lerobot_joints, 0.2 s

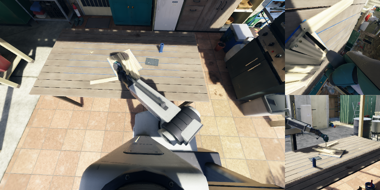R joints -43 70 55 -74 -19 -7, 609 398 138, 90 -26 -34, 19 96 -23, 0, tips 36 65 101, 19 31 74, 6 29 74, -8 26 69, -21 27 68. Torso joints 690. Base. Camera 7 175 884, 36 1 -93, 3 -100 0
{"j1.pos": -43.3, "j2.pos": 69.8, "j3.pos": 54.8, "j4.pos": -74.0, "j5.pos": -18.7, "j6.pos": -6.9, "grip.pos": 0, "thumb_x.pos": 36.3, "thumb_y.pos": 65.2, "thumb_z.pos": 101.4, "index_x.pos": 19.2, "index_y.pos": 31.2, "index_z.pos": 73.6, "middle_x.pos": 5.7, "middle_y.pos": 29.1, "middle_z.pos": 74.1, "ring_x.pos": -8.2, "ring_y.pos": 25.8, "ring_z.pos": 68.9, "little_x.pos": -20.9, "little_y.pos": 27.3, "little_z.pos": 67.6, "t1.pos": 690.2, "forward.pos": 0.0, "left.pos": 0.0, "turn_left.pos": 0.0}

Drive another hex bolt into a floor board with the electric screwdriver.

{"j1.pos": -41.9, "j2.pos": 69.5, "j3.pos": 53.7, "j4.pos": -73.8, "j5.pos": -15.9, "j6.pos": -5.7, "grip.pos": 0, "thumb_x.pos": 34.7, "thumb_y.pos": 67.3, "thumb_z.pos": 100.5, "index_x.pos": 20.1, "index_y.pos": 29.5, "index_z.pos": 66.5, "middle_x.pos": 5.7, "middle_y.pos": 28.2, "middle_z.pos": 72.1, "ring_x.pos": -8.4, "ring_y.pos": 28.1, "ring_z.pos": 52.1, "little_x.pos": -18.6, "little_y.pos": 28.3, "little_z.pos": 53.6, "t1.pos": 689.8, "forward.pos": 0.1, "left.pos": -0.2, "turn_left.pos": 0.0}
